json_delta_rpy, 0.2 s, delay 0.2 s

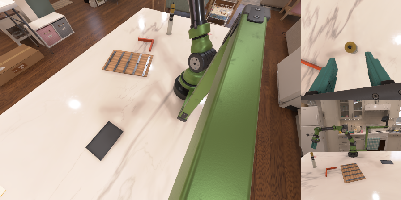R 314 -476 258, 30 -27 -92, -69 -73 -1, 56. Camera 12 442 530, 24 -44 -87, -88 -48 0

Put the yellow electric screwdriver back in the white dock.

{"done": true}
